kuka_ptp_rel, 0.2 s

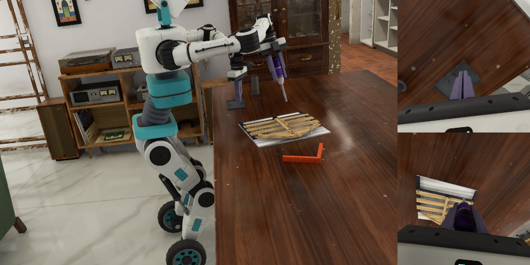R joints 96 27 -87 86 -99 103 -39, 537 -169 197, 14 -22 -97, 98 13 12, 35. L joints 88 25 -103 104 -94 79 -146, 404 74 43, -3 2 -100, -71 -70 1, 2. Torso joints 318. Base. Camera -128 -1794 663, 14 92 -37, 97 -20 -13

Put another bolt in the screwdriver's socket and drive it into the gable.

R: PTP_REL {A1 4.56, A2 -2.81, A3 -4.43, A4 -2.16, A5 8.22, A6 -0.61, A7 14.88}
R: GRIP(0.4)
L: PTP_REL {A1 -0.05, A2 -2.19, A3 1.15, A4 -5.04, A5 4.28, A6 2.75, A7 14.69}
L: GRIP(0.0)
